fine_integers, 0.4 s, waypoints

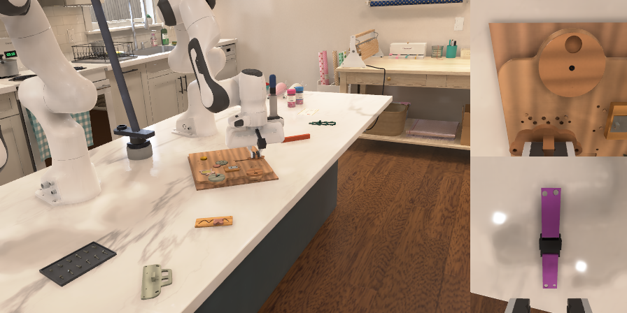R 131 -785 61, 0 0 -100, 94 34 0, 29. L 512 37 67, 0 0 -100, -75 -67 0, 7. Camera 1167 -1151 567, -50 80 -35, 86 51 -6
13061,-78501,6140,18027,25728,31,2892,51174,3714,6733,28661,-12832,47,657

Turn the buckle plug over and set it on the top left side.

13175,-78407,3718,18095,25813,135,2822,51212,3723,4603,28640,-12826,116,10
